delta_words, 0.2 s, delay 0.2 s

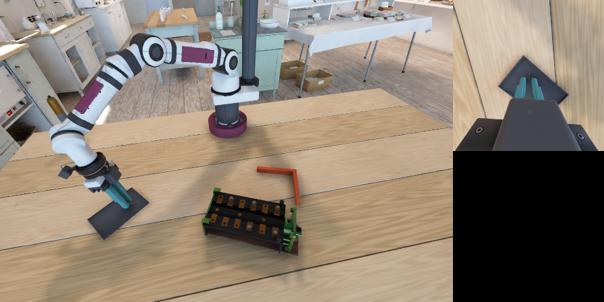R -324 509 361, 18 98 -1, -6 0 -100, 11. Camera 539, -3 66 75, 100 4 0

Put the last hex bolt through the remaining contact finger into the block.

R right 32 up 53 near 12 tipnear 4 ccw 9 tipleft 9 close 11
